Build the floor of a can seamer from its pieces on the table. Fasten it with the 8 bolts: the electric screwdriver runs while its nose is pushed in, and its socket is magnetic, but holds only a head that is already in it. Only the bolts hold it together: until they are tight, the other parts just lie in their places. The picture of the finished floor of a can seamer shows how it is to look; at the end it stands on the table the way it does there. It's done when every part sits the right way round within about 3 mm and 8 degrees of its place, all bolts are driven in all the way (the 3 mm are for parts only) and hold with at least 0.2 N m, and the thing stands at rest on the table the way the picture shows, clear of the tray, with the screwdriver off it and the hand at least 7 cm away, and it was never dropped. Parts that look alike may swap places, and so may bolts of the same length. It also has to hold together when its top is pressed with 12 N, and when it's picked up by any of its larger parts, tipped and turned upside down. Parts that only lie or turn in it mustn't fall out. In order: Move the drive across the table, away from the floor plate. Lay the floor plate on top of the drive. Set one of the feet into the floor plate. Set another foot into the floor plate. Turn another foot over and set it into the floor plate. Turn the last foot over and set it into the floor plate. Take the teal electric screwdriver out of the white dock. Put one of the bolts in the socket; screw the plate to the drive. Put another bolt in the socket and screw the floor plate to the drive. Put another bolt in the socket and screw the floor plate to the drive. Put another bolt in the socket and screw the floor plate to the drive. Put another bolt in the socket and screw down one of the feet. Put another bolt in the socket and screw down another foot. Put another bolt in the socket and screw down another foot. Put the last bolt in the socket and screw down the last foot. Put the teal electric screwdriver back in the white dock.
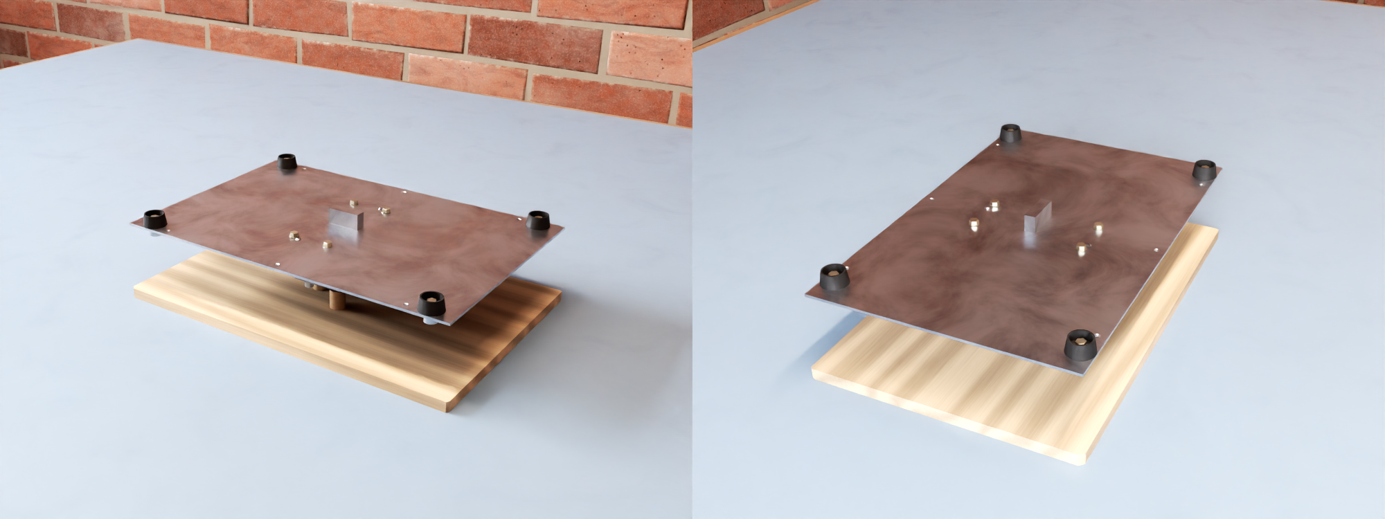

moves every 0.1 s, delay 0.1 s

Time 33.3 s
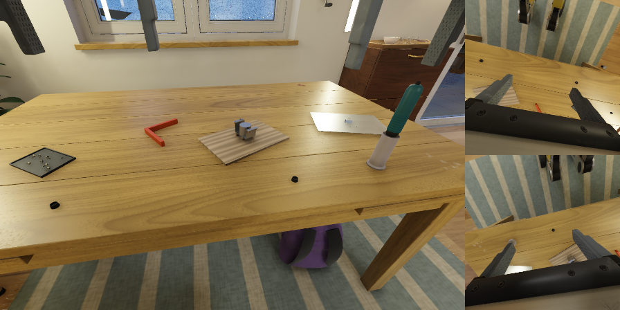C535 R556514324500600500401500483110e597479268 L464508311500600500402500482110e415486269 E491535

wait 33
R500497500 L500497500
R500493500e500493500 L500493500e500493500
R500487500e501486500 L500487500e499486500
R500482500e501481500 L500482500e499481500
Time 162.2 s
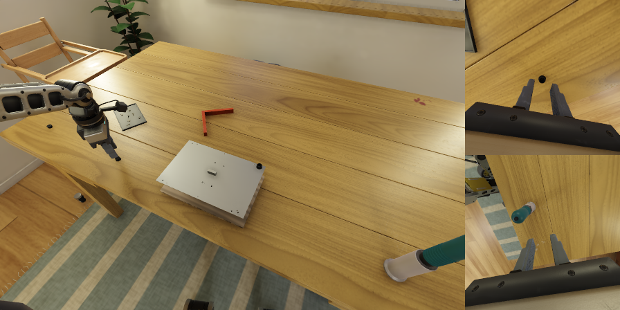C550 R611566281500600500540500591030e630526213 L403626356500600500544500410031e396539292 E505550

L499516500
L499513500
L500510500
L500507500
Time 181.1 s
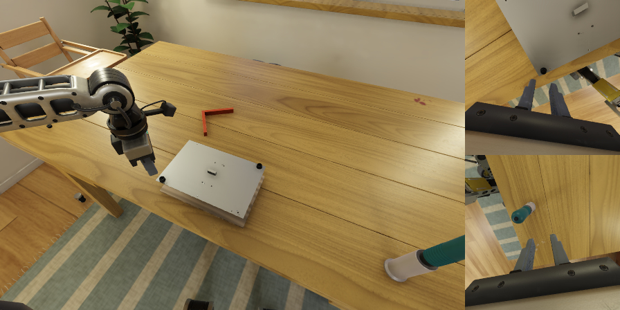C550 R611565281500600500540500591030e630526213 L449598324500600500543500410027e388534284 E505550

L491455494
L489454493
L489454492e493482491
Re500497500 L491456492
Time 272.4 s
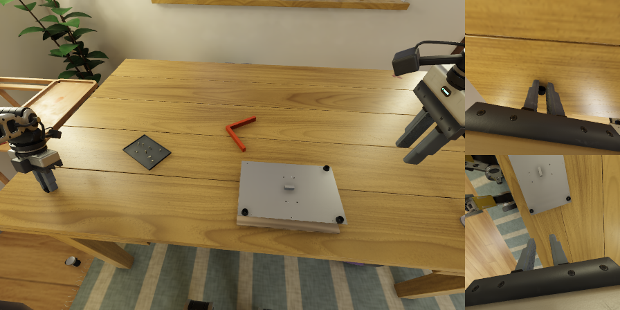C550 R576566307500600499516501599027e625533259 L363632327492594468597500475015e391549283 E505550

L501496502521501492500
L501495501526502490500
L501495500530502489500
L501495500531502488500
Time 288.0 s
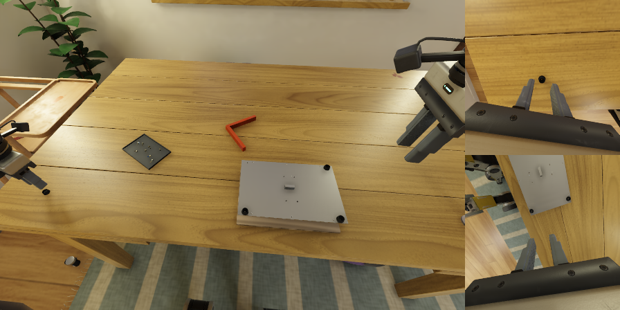C550 R576565307500600500516500599027e625533260 L362622324500600500594500466031e385516278 E505550

R500517500e500516500 L500517500e500517501
R500522500e499523501 L500522500e500523499
R500520500e500522502 L500520500e500521498
R500512500 L500512501
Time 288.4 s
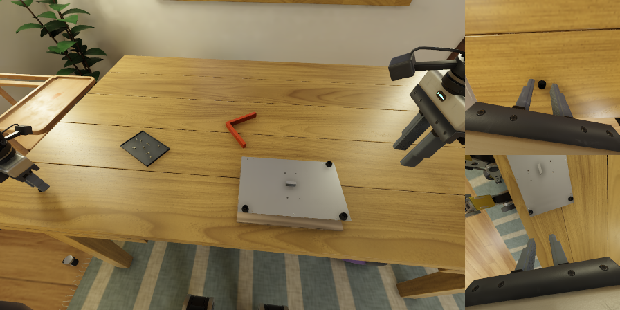C550 R576567307500600499516501599027e625534259 L362624324500600500594500466031e385518279 E505550

hold
hold
hold
hold
hold
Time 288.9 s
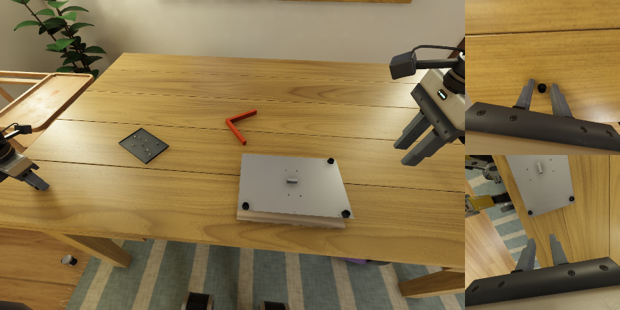C550 R576567307500600500516501599027e625534259 L362624324500600500594500466031e385518279 E505550

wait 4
L500501499
L499502497
L499502496500500501486
hold
hold
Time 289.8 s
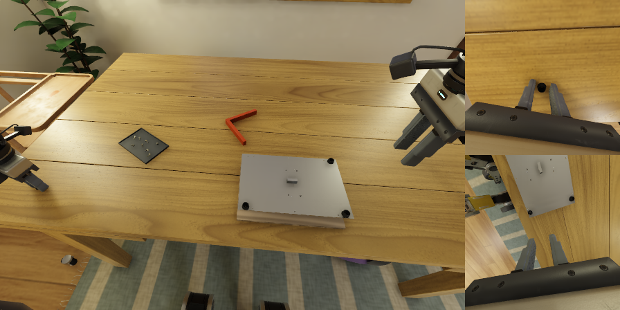C550 R576567307500600500516500599027e625534259 L362625323499600500594501466017e385518279 E505550

L499502501500500500500
L499502501500500500482
hold
hold
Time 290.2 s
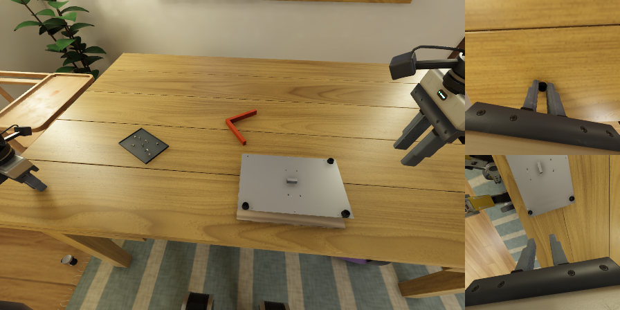C550 R576567307500600500516500599027e625534259 L362625323500600500594500466016e385518279 E505550

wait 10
R500498501 L498500501
R500493500e500493501 L498494501
R500485500e500484500 L499485500e499486498
R500478500e499478500 L501478500e499478500
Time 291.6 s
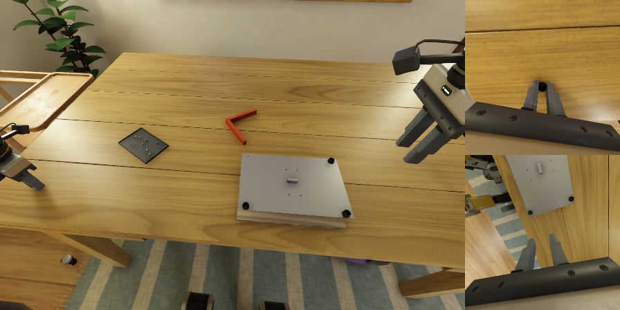C550 R576564307500600499516501599027e625532259 L362622323499600500594501466016e385516278 E505550

R500478500e499476500 L501478500e499477502
R500483500e499482500 L500483500
R500491500 L500490500
L500497500
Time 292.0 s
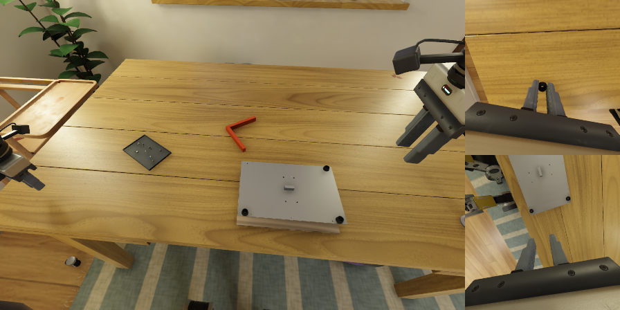C550 R576566307500600500516501599027e625533260 L362624323499600500594501466016e385517278 E505550

R500500500
hold
hold
hold
hold
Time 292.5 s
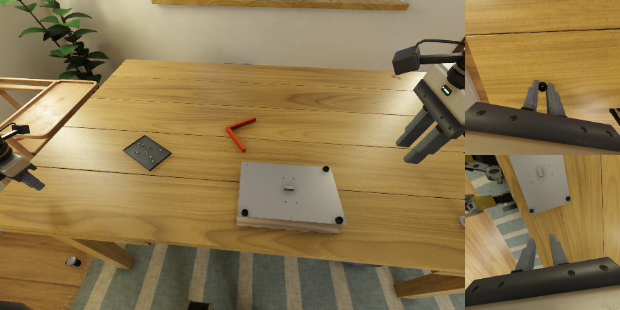C550 R576565307500600500516501599027e625533260 L362623323499600500594501466016e385517278 E505550

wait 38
L504498497
L510496492
L518494486
L526493480
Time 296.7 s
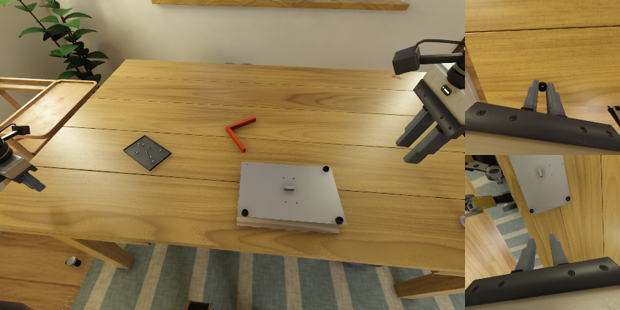C550 R576565307500600500516501599027e625533260 L366622320499600500594501466016e385512276 E505550

L531491476
L533491473
L534490472
L535489473
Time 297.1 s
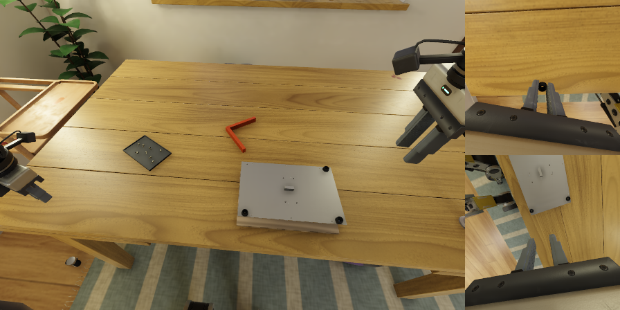C550 R576565307500600499516501599027e625533260 L381618309499600501594501466016e389499276 E505550

L534489475
L532492478
L525495483
L517497487
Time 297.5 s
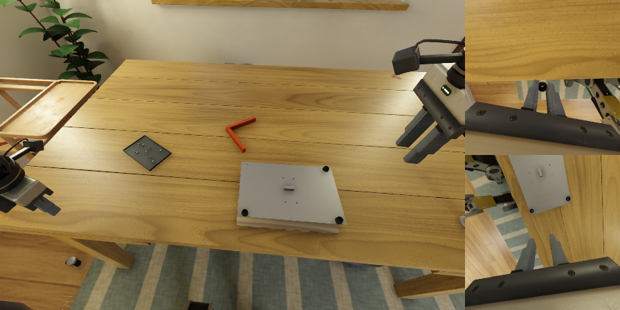C550 R576565307500600499516501599027e625533260 L394614300499600500594501466016e398490279 E505550

L509498493
hold
hold
hold
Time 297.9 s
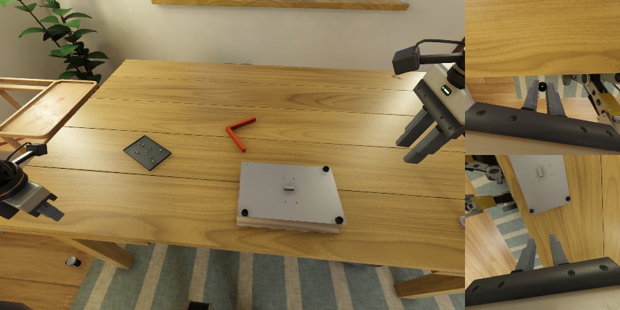C550 R576565307500600500516501599027e625533260 L396614298499600500594501466016e400489280 E505550

hold
hold
R501500499 L501500501 B501500495
R505500496500502500500 L504500506500501500500 B504500481
R512500489500504500500 L511500515499504500500 B507500463
